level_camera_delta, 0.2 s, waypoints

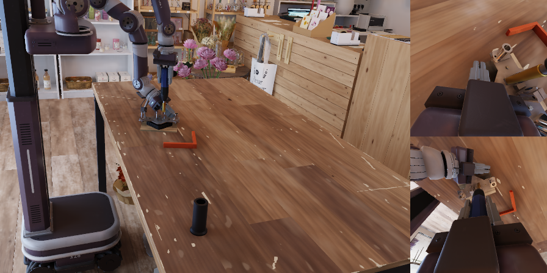R -139 461 1610, 0 100 2, 99 0 -15, 34. L -96 642 1653, 73 57 -37, -45 0 -89, 3. Base. Camera 1426, 3 40 91, 100 -7 0

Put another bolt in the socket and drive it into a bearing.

R500500500500500499490 L500502500500500500503 B500500500
